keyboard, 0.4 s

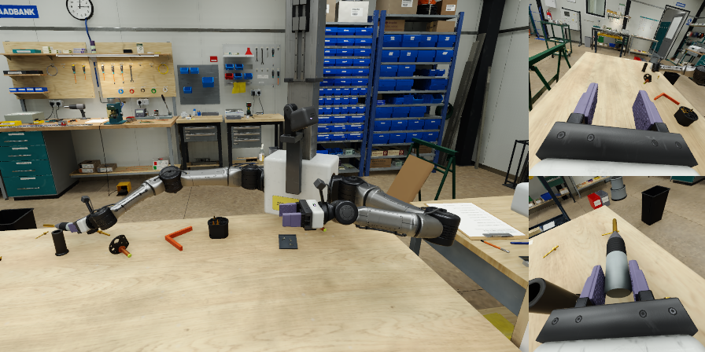R -817 617 1193, -90 33 29, 31 0 95, 37. L 57 390 813, -99 -1 -10, -10 0 99, 56. Base. Camera 689, 0 32 95, 100 1 0

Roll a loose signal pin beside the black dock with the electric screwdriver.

R> d4 r14 e2 x37
